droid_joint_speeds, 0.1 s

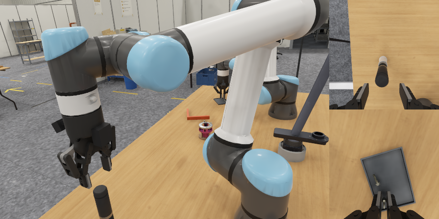R joints -38 6 136 142 90 33, 447 -551 35, 0 -1 -100, 95 33 0, 8. L joints -57 -14 112 98 90 -57, 386 667 283, 1 0 -100, 0 -100 0, 56. Camera 34 938 586, 48 -79 -38, -87 -49 -8

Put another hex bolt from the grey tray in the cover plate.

[0.22, -0.29, -0.18, -0.72, -0.01, 0.13, 0.93, 0.00, 0.00, 0.00, 0.00, 0.00, 0.00, 0.35]
